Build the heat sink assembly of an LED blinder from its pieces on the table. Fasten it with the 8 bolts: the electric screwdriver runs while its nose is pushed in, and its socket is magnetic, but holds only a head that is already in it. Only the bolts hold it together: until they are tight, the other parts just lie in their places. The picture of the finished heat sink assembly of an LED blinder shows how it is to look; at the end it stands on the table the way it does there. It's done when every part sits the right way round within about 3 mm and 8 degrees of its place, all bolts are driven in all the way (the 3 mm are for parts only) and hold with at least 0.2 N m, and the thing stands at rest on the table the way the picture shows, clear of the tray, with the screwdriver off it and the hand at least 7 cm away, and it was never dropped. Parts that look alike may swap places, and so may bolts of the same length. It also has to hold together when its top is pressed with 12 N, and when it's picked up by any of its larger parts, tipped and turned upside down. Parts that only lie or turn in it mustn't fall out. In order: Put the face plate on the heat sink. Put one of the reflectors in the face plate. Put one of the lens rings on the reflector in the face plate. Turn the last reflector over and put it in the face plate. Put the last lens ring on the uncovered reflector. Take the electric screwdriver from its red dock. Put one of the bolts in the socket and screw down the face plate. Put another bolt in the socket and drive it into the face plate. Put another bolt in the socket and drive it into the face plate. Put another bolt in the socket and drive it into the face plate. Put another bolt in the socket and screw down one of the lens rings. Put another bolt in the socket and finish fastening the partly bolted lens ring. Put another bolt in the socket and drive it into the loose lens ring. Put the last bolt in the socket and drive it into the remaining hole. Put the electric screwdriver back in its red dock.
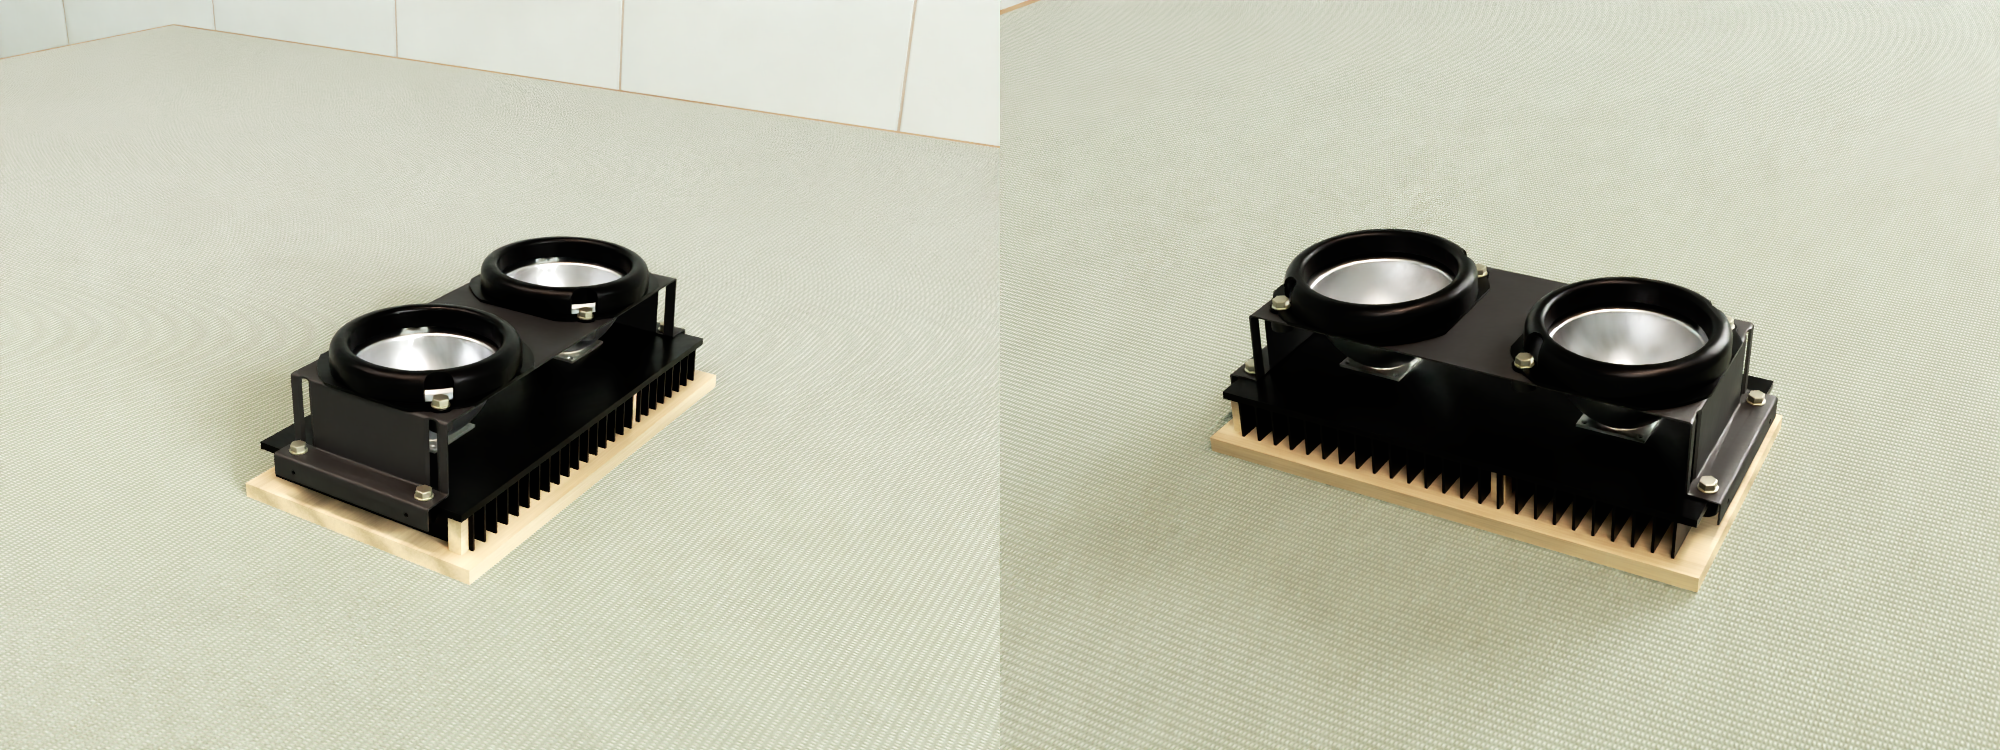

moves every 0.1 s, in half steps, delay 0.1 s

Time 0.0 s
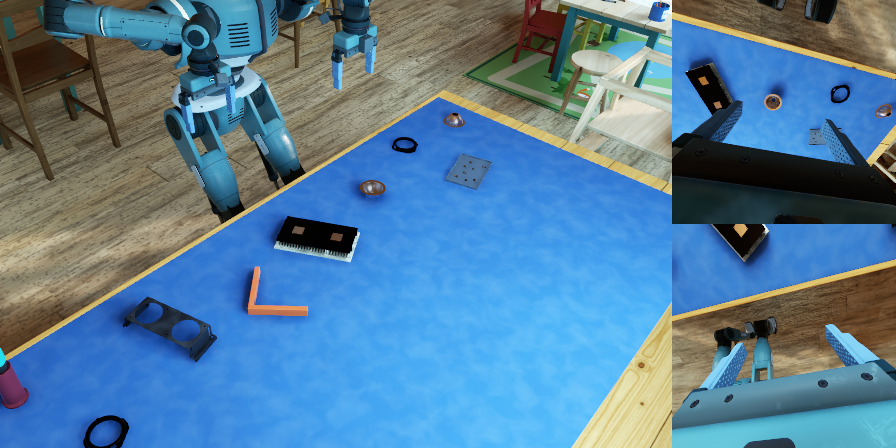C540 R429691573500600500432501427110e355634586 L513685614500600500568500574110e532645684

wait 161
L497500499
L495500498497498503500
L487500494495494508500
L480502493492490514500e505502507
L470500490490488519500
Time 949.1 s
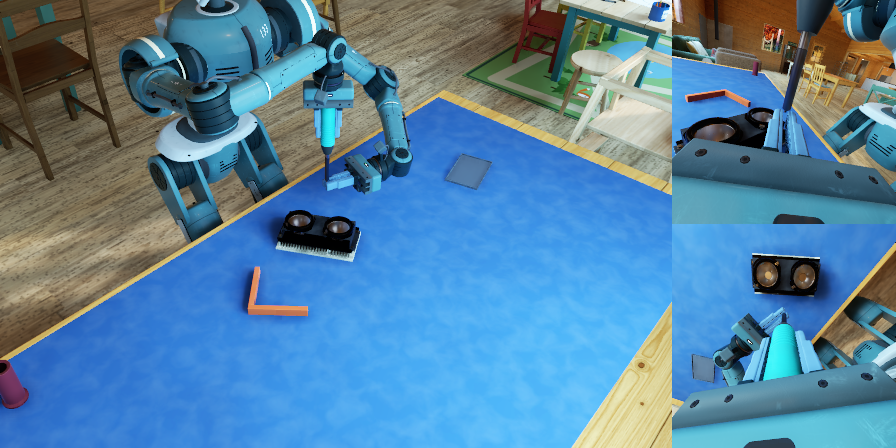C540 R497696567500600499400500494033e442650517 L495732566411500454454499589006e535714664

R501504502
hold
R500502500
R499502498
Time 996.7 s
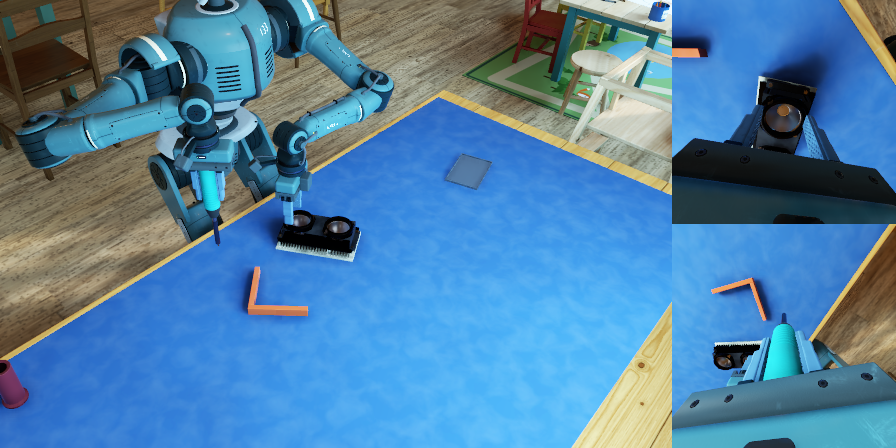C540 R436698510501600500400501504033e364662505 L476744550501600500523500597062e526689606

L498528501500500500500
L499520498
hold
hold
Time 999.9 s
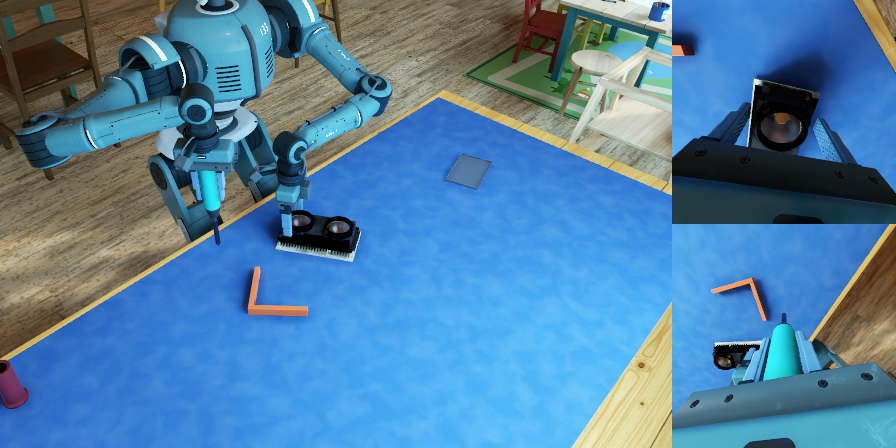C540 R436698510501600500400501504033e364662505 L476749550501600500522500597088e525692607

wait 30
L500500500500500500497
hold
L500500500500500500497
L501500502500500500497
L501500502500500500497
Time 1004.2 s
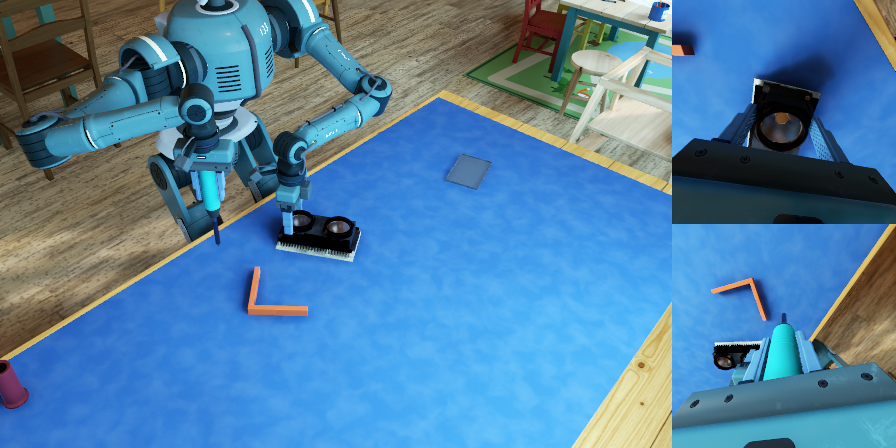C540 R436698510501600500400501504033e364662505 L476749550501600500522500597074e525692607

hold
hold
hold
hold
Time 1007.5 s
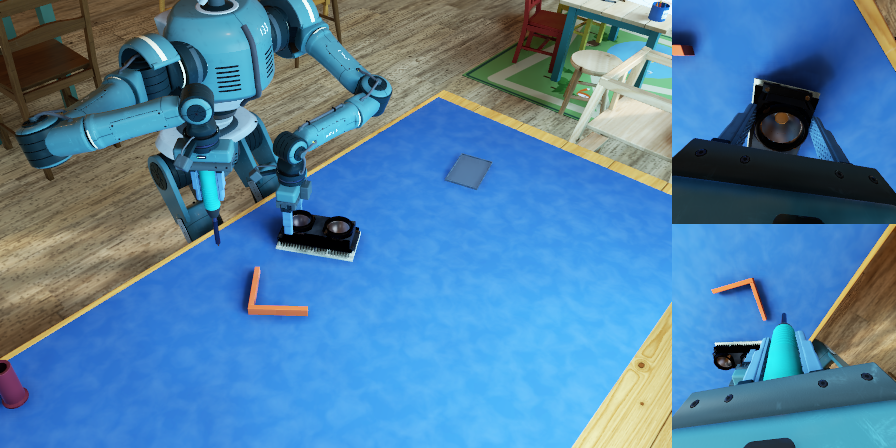C540 R436698510501600500400501504033e364662505 L476749550501600500523500597074e525692607

hold
hold
hold
hold
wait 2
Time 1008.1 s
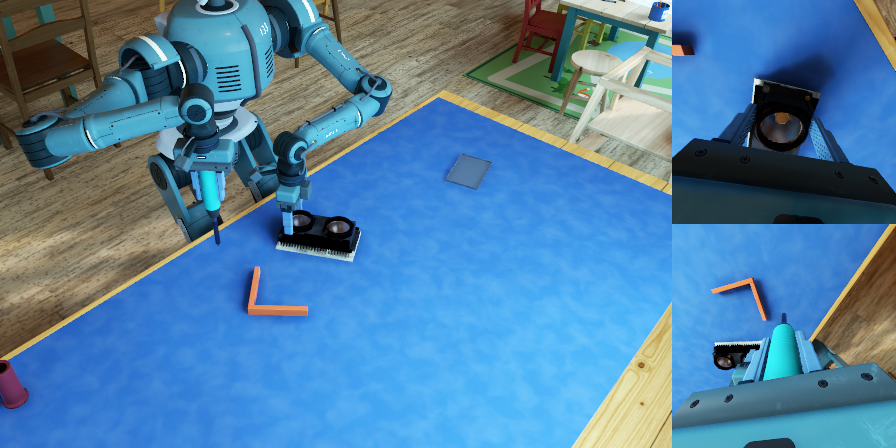C540 R436698510501600500400501504033e364662505 L476749550501600500523500597074e525692607

hold
hold
hold
hold
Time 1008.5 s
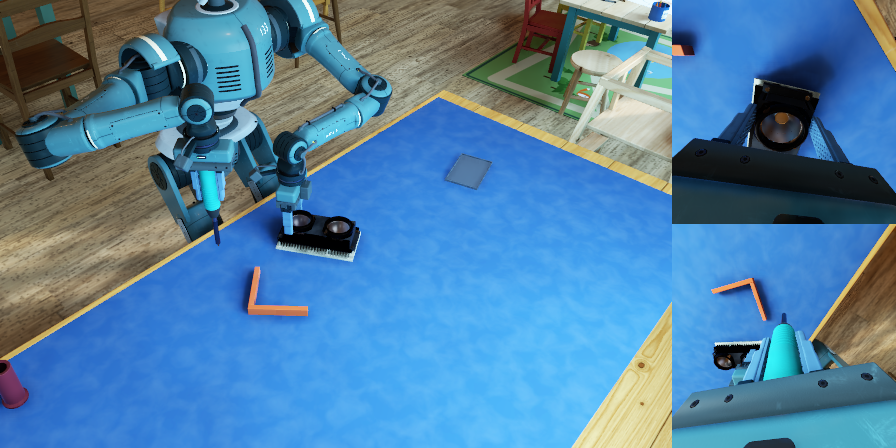C540 R436698510501600500400501504033e364662505 L476749550501600500523500597074e525692607

hold
hold
hold
hold
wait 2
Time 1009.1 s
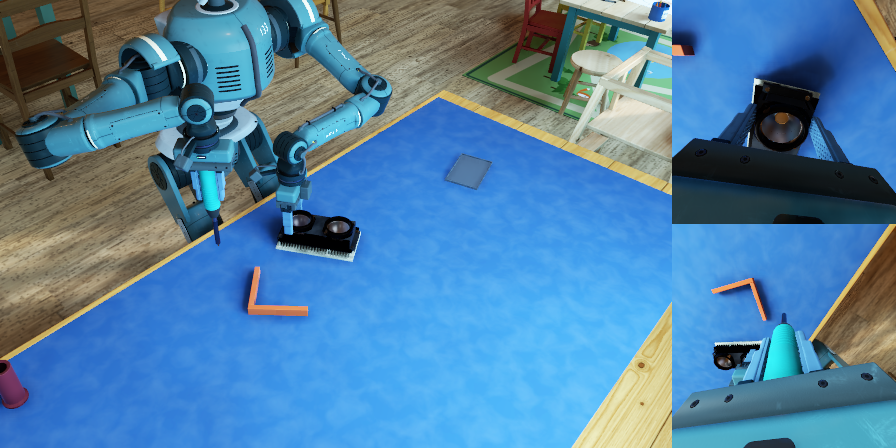C540 R436698510501600500400501504033e364662505 L476749550501600500523500597074e525692607

hold
hold
hold
hold
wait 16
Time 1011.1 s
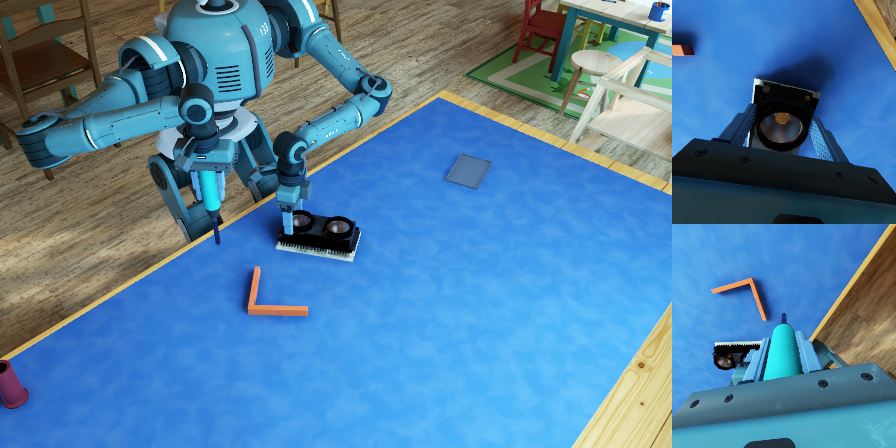C540 R436698510501600500400501504033e364662505 L476749550501600500523500597074e525692607

hold
hold
hold
hold
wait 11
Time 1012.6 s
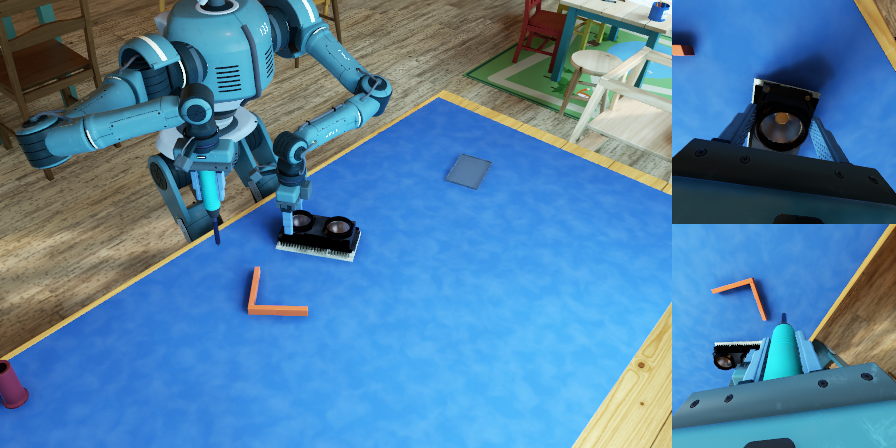C540 R436698510501600500400501504033e364662505 L476749550501600500523500597074e525692607

hold
hold
hold
hold
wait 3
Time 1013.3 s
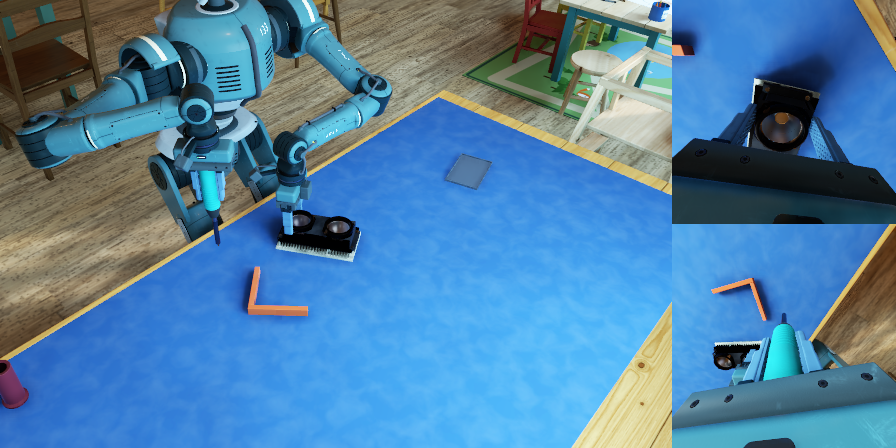C540 R436698510501600500400501504033e364662505 L476749550501600500523500597074e525692607

hold
hold
hold
hold
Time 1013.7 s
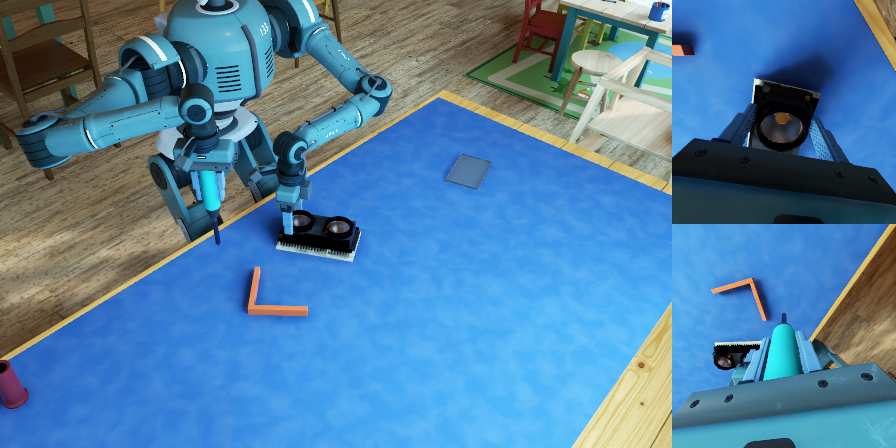C540 R436698510501600500400501504033e364662505 L476749550501600500523500597074e525692607

hold
hold
hold
hold
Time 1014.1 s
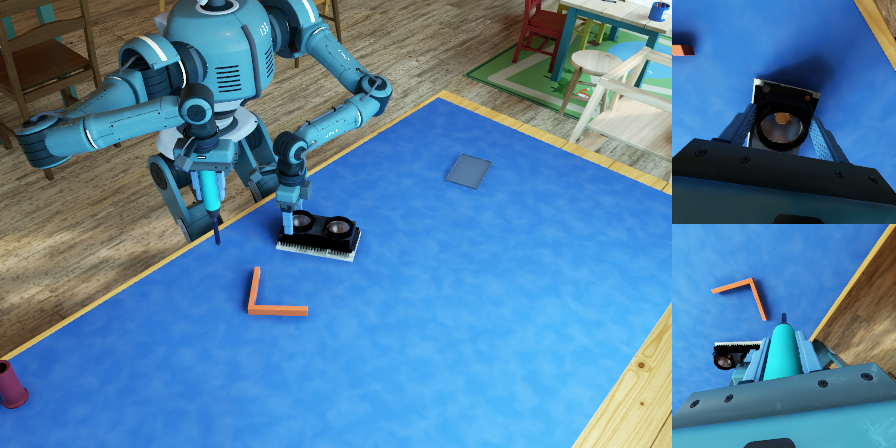C540 R436698510501600500400501504033e364662505 L476749550501600500523500597074e525692607

hold
hold
L500500500500500500494
hold
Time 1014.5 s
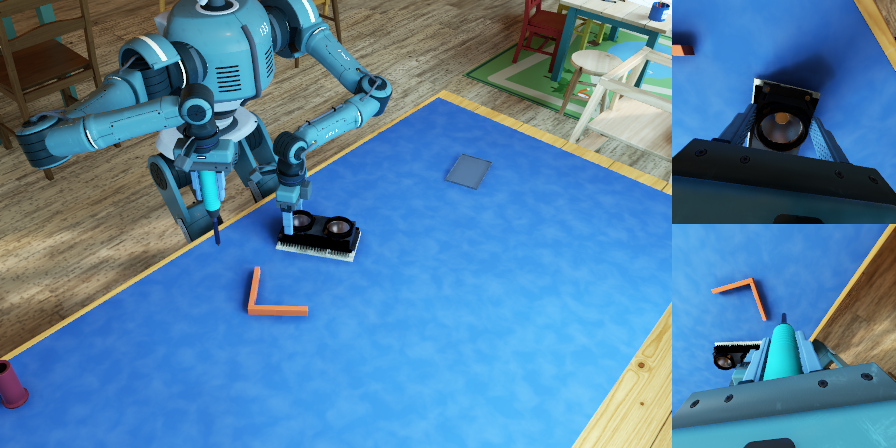C540 R436698510501600500400501504033e364662505 L476749550501600500523500597074e525692607

hold
hold
hold
hold
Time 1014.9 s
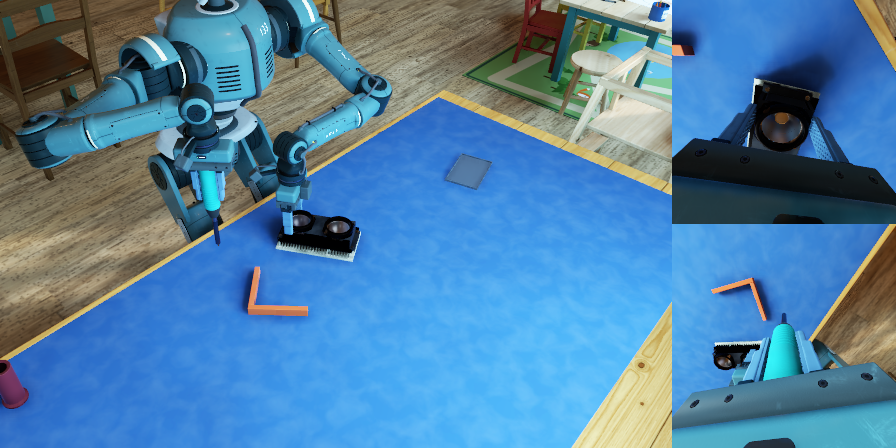C540 R436698510501600500400501504033e364662505 L476749550501600500523500597073e525692607

hold
hold
hold
hold
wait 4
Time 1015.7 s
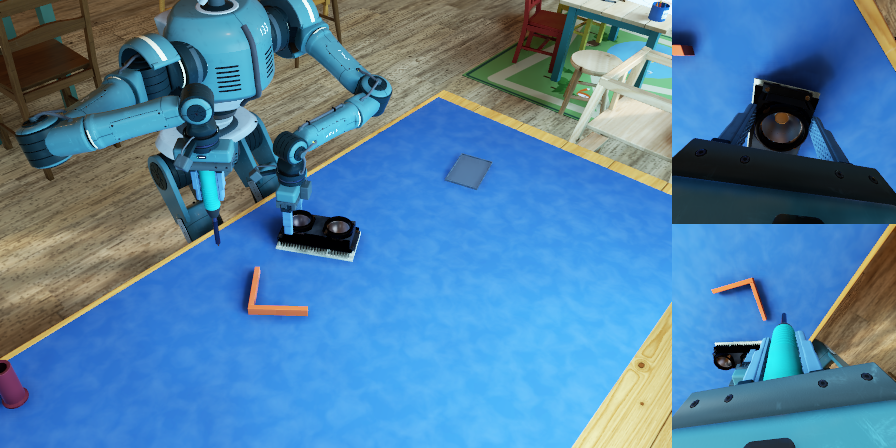C540 R436698510501600500400501504033e364662505 L476749550501600500523500597073e525692607

hold
hold
hold
hold
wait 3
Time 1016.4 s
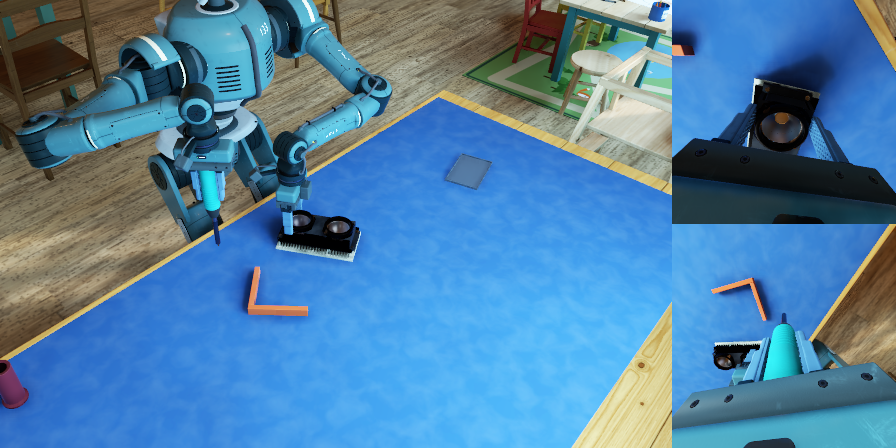C540 R436698510501600500400501504033e364662505 L476749550501600500523500597073e525692607

hold
hold
hold
hold
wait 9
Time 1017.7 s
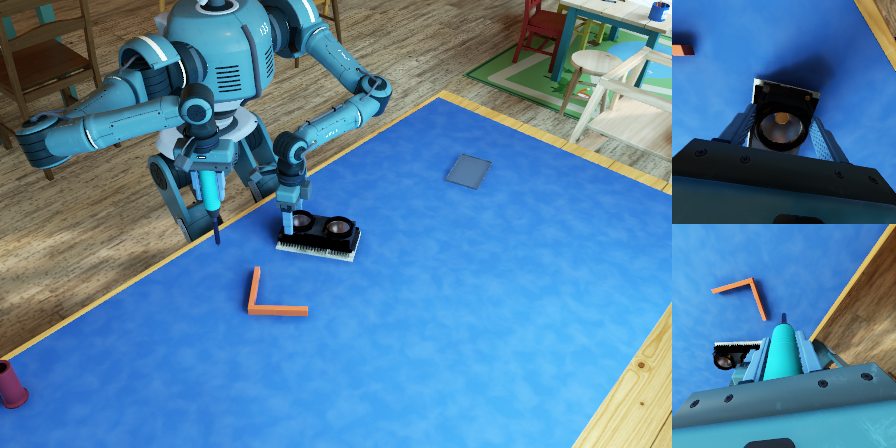C540 R436698510501600500400501504033e364662505 L476749550501600500523500597073e525692607

hold
hold
hold
hold
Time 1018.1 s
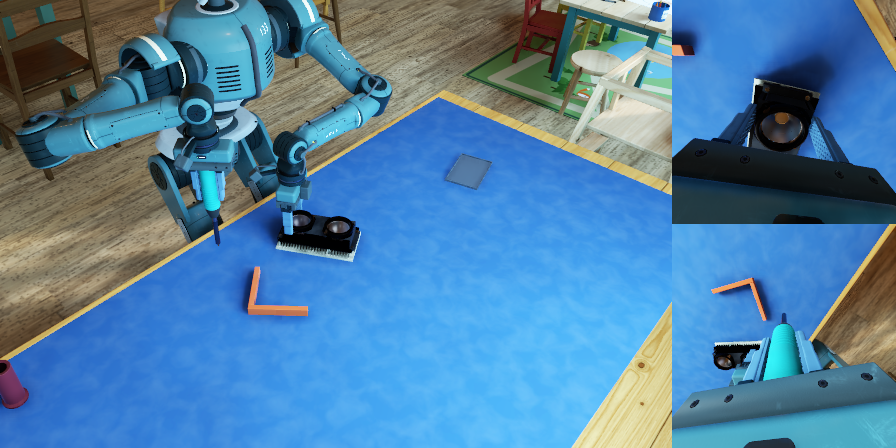C540 R436698510501600500400501504033e364662505 L476749550501600500523500597073e525692607

hold
hold
hold
hold
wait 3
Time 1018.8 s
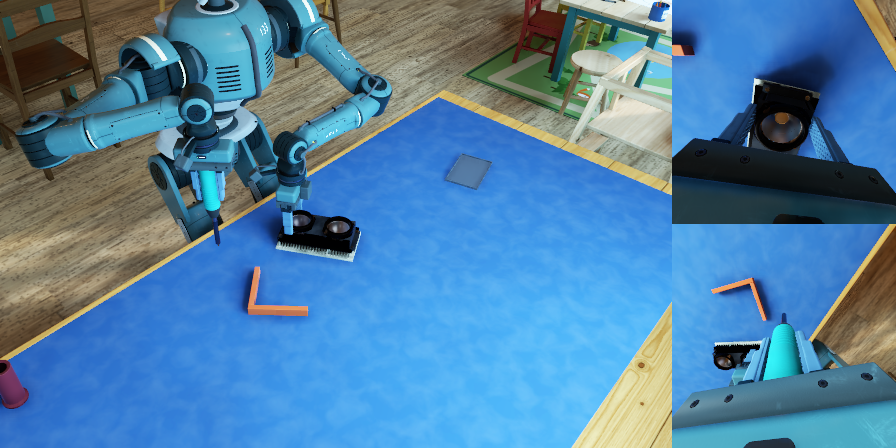C540 R436698510501600500400501504033e364662505 L476749550501600500523500597073e525692607

hold
hold
hold
hold
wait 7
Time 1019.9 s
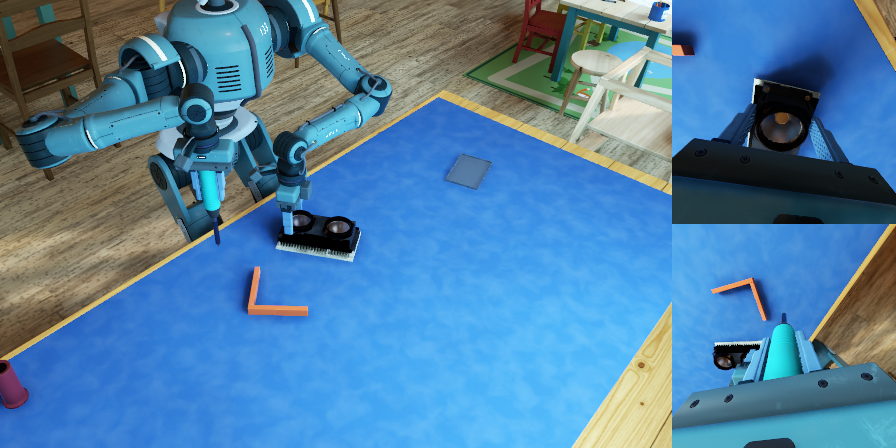C540 R436698510501600500400501504033e364662505 L476749550501600500523500597073e525692607

hold
hold
hold
hold
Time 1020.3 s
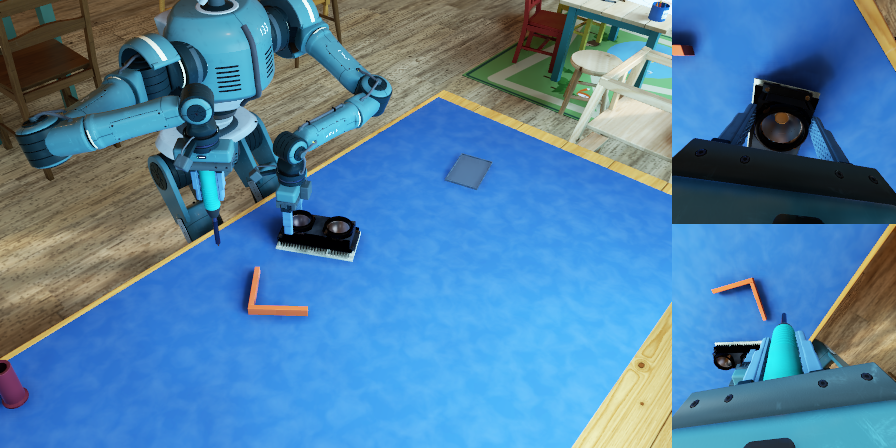C540 R436698510501600500400501504033e364662505 L476749550501600500522500597073e525692607

hold
hold
hold
hold
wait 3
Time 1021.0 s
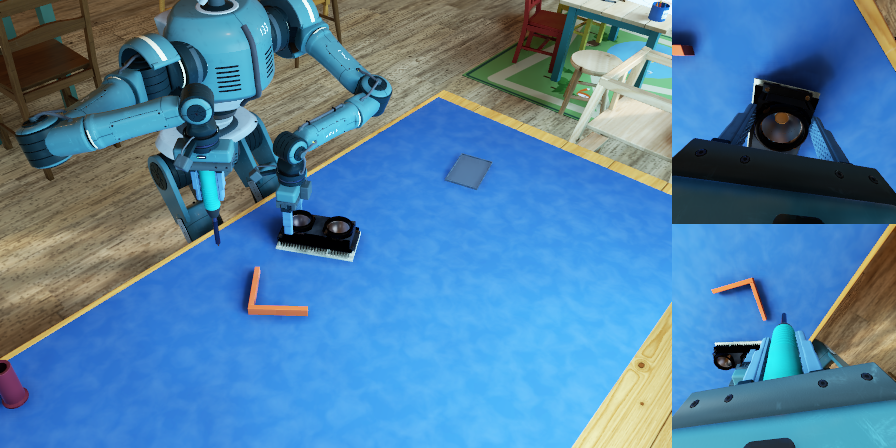C540 R436698510501600500400501504033e364662505 L476749550501600500522500597073e525692607

hold
hold
L501500502500500500460
hold
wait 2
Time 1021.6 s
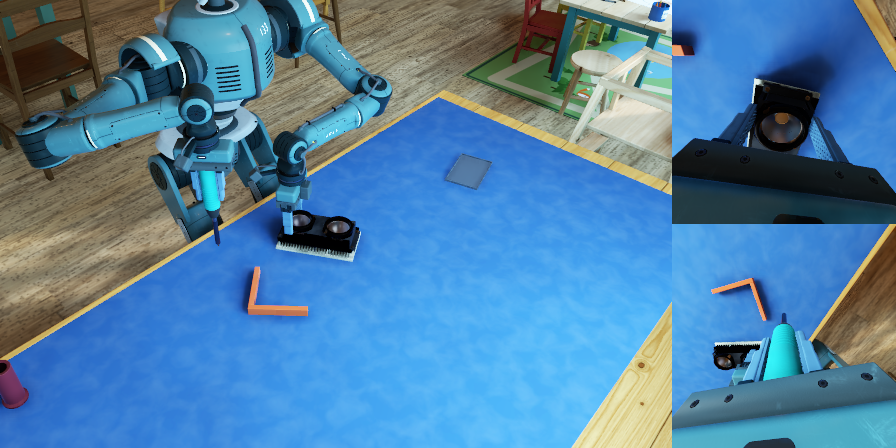C540 R436698510501600500400501504033e364662505 L476749550501600500523500597073e525692607

hold
hold
hold
hold
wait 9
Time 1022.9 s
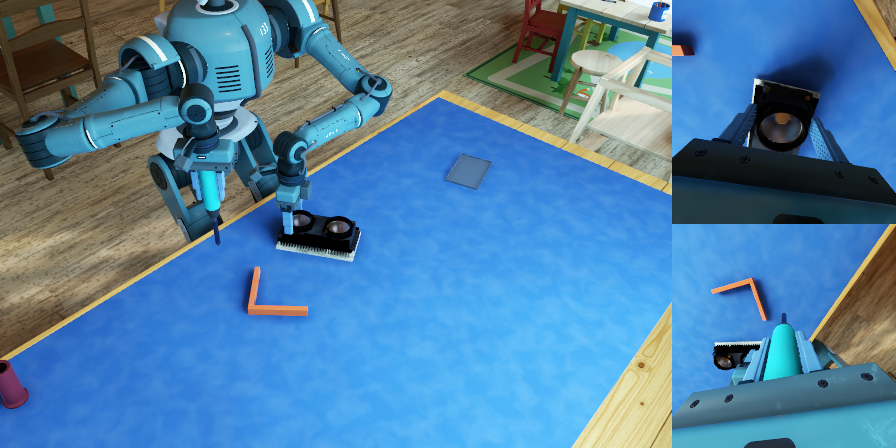C540 R436698510501600500400501504033e364662505 L476749550501600500523500597073e525692607

L500500500
hold
hold
hold
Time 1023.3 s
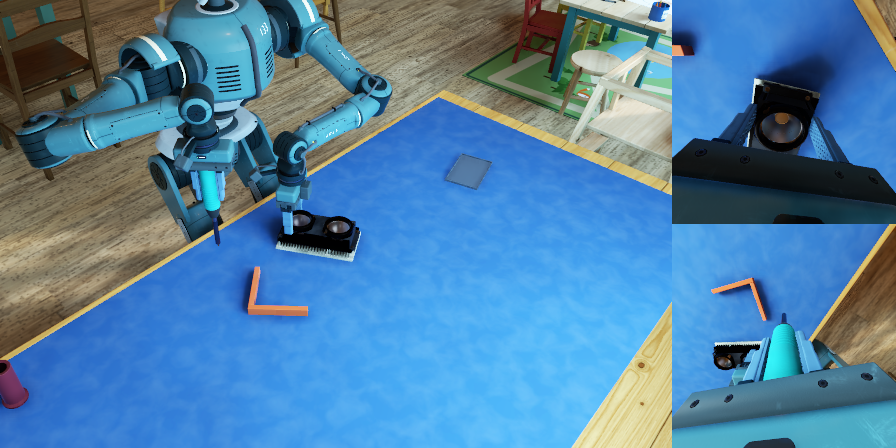C540 R436698510501600500400501504033e364662505 L476749550501600500523500597073e525692607

hold
hold
hold
hold
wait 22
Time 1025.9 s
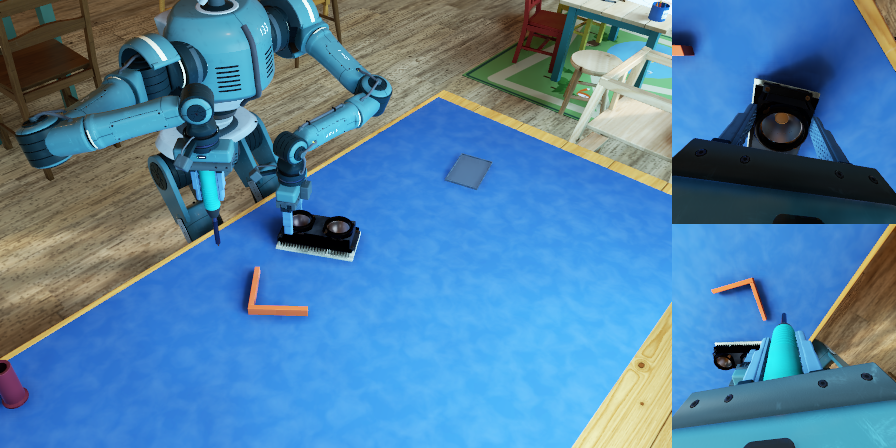C540 R436698510501600500400501504033e364662505 L476749550501600500523500597073e525692607

hold
hold
hold
hold
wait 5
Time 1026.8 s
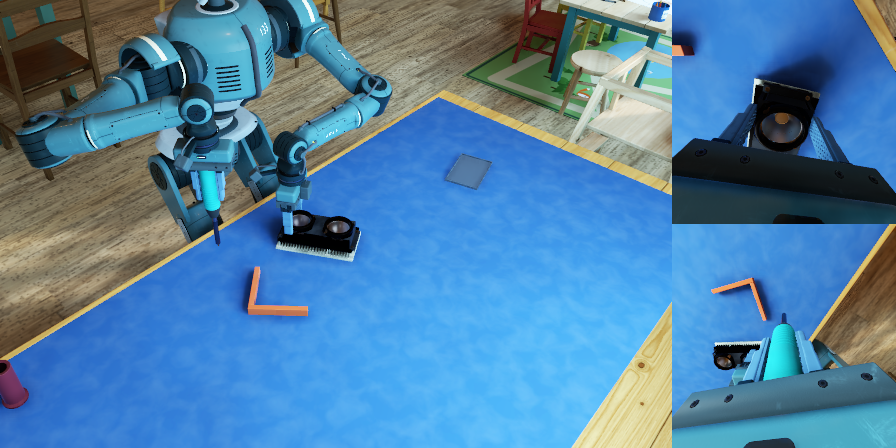C540 R436698510501600500400501504033e364662505 L476749550501600500523500597073e525692607

hold
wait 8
L500500500500500500515
hold
hold
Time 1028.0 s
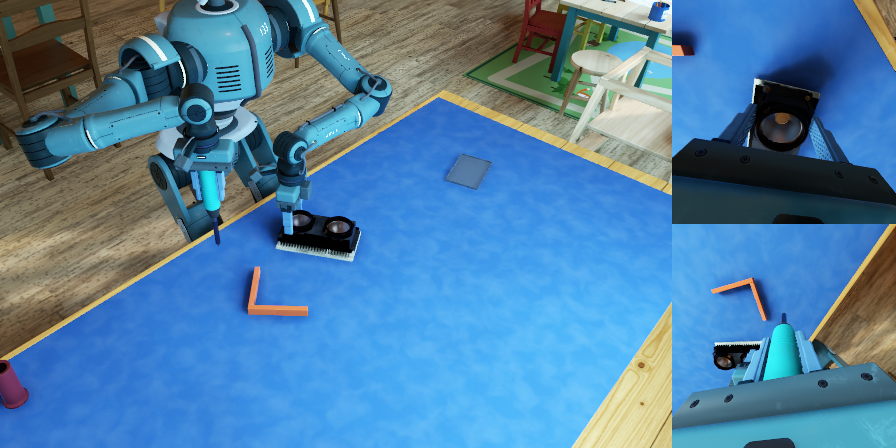C540 R436698510501600500400501504033e364662505 L476749550501600500523500597077e525692607

hold
hold
hold
hold
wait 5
